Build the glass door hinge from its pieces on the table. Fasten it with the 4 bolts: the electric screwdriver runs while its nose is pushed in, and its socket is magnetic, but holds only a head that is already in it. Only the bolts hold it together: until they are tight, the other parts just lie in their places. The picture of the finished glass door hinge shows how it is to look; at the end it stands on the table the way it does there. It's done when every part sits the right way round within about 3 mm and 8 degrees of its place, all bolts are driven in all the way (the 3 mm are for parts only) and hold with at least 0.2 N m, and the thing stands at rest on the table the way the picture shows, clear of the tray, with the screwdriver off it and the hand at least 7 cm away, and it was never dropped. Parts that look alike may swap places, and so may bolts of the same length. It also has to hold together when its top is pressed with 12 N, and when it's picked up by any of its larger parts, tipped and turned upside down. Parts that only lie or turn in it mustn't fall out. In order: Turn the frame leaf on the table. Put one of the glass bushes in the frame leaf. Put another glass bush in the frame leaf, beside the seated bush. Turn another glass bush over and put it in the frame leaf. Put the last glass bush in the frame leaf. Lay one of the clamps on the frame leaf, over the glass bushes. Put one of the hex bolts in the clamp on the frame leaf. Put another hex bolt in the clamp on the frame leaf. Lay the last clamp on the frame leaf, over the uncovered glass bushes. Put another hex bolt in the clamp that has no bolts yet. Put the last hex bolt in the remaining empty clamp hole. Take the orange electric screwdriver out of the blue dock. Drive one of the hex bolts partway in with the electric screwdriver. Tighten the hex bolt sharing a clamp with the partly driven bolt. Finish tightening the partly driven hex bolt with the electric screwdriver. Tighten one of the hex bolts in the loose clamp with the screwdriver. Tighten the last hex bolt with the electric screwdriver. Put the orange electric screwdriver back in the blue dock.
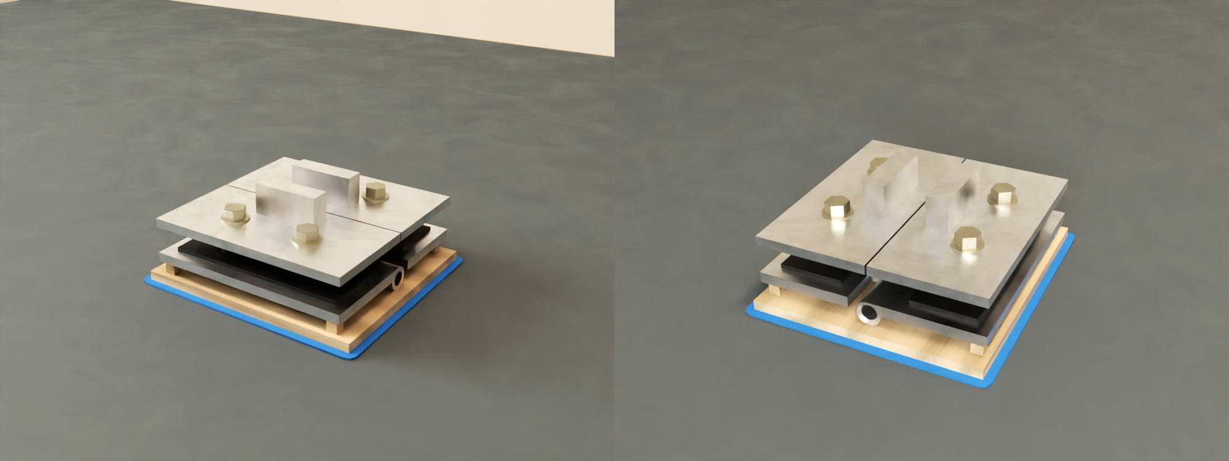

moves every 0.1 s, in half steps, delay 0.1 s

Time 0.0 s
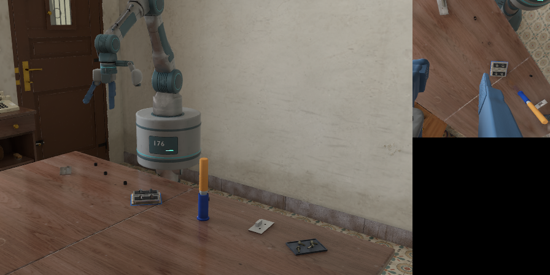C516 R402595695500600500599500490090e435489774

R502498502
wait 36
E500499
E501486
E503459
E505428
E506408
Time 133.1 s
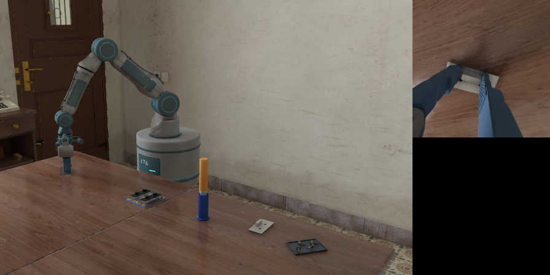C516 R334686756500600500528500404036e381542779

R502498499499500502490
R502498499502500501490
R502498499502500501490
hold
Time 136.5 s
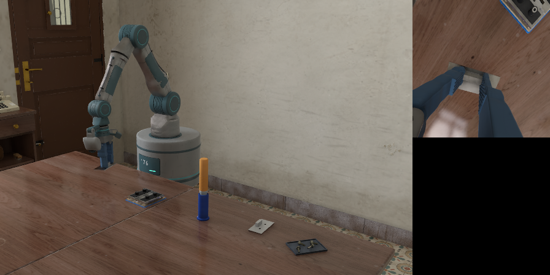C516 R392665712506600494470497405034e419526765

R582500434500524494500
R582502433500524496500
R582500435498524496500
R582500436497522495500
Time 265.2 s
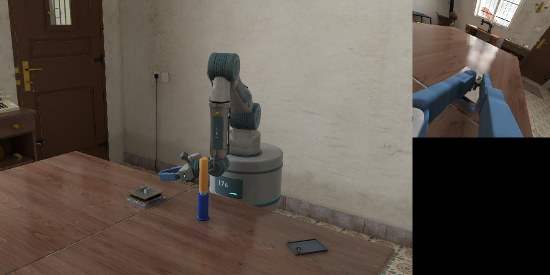C516 R450662679409526533533496594012e511552667

R489536504
R498532500
R502520502
hold
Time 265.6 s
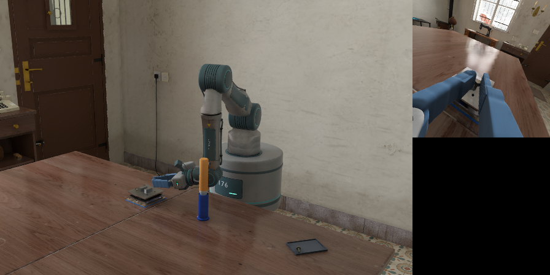C516 R447669679408523533533497594012e508559663

hold
hold
hold
hold
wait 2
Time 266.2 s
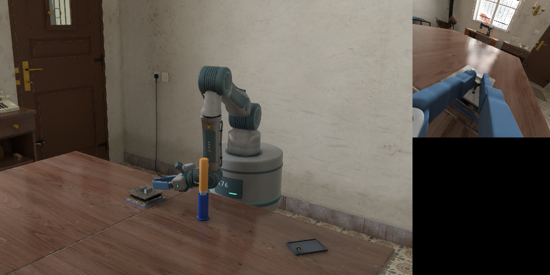C516 R447670680408523533533497594012e508560663

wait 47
R498502502
R497508505504500499500
R495510505506500497500
R497508505506502497500
R500504504
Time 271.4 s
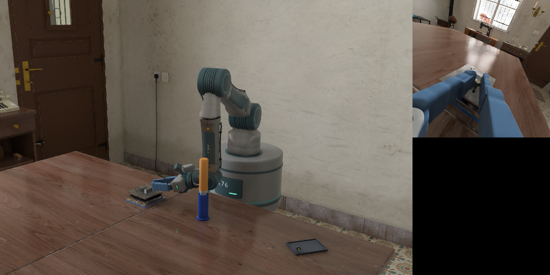C516 R447672680409523533533494594012e507561662

hold
hold
R500498502
hold
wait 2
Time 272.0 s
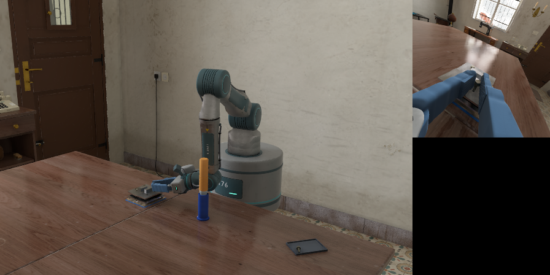C516 R446673680409523534533493594012e507562662

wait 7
R500500502
hold
R500500502
hold
R502500502
hold
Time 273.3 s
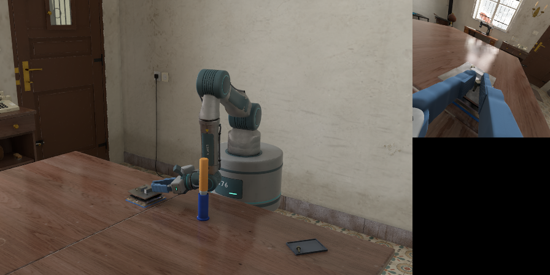C516 R446673680409523534533493594012e507563662

R500500502
R500500502
hold
R502500502
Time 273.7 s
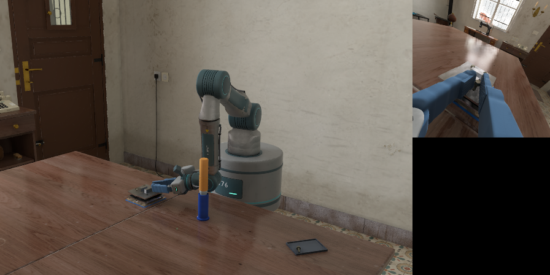C516 R446673680409523534533493594012e507563661

hold
hold
R500498500
hold
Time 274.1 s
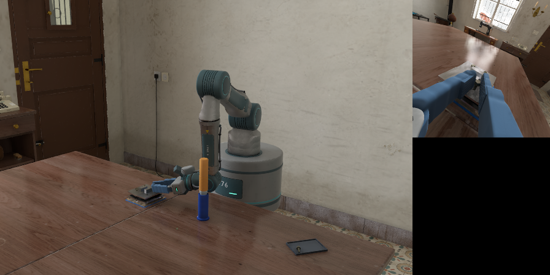C516 R447674680409523534533493594012e507563661

hold
hold
hold
hold
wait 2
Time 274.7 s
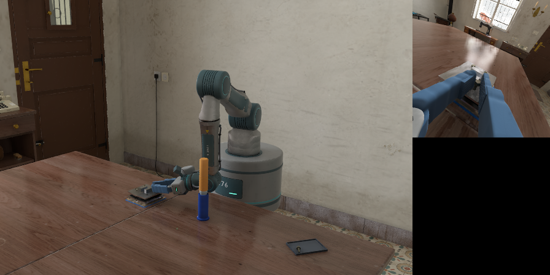C516 R447674680409523534533493594012e507563661

hold
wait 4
R502500502
hold
hold
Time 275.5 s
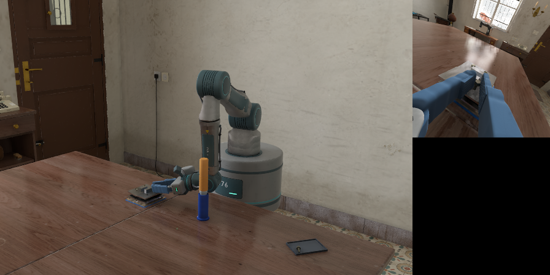C516 R447674680409523534533493594012e507563661

R502500502
hold
R502500500
hold
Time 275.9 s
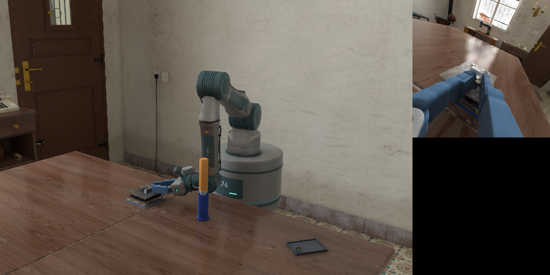C516 R447674680409523534534493594012e507564661

R500500502
hold
hold
hold
hold
